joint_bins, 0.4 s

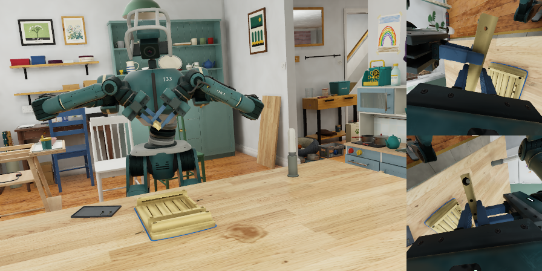R joints 82 42 -73 118 -77 60 -108, 388 -1 288, 0 70 -71, 0 71 70, 13. L joints 66 34 -52 111 95 -76 69, 421 7 291, 0 -71 -71, 0 71 -71, 27. Torso joints 382. Base. Camera 1755 25 447, -98 11 -16, 12 99 -8

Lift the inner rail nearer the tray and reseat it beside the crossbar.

128 128 128 128 128 128 128 0 128 128 128 128 128 128 128 111 128 128 128 128
